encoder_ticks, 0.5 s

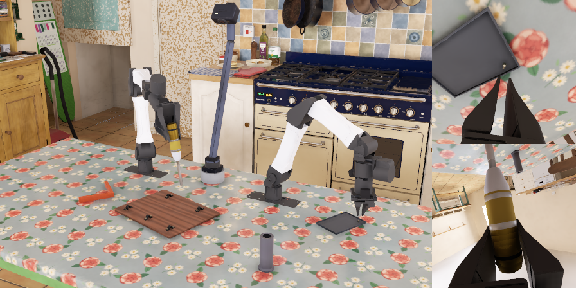R joints 49 -10 104 17 84 2, 331 38 1043, 53 77 -35, -80 59 8, 36. L joints -77 20 98 58 88 -54, 110 641 805, 5 5 -100, -38 92 3, 12. Camera 1764 1012 1600, -83 -47 -32, -49 87 -1
2601,1931,3229,2243,2999,2075,36,1174,2272,3166,2714,3045,1428,12

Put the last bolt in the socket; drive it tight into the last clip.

2601,1931,3229,2243,2999,2075,26,1162,2288,3198,2671,3046,1428,12
